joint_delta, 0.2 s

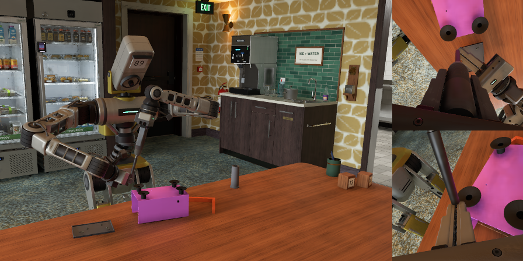R joints 80 50 -101 91 -34 73 -92, 364 -114 922, -49 72 -50, 86 49 -14, 2. L joints 94 15 -73 105 -83 89 146, 355 -58 1069, 2 -30 -95, 81 -56 19, 32. Torso joints 405. Base. Camera 1692 -629 1411, -83 52 -20, 53 85 2

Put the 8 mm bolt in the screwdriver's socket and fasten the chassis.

R500500502502504500500499 L496500498501495494499490
